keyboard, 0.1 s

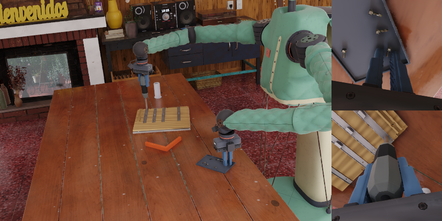R -184 714 2093, 0 100 0, -83 0 56, 34. L 202 884 1440, 0 100 0, 96 0 27, 11. Camera 1659, -3 39 92, 100 8 0

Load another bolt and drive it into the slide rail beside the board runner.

R> x34 L> x11
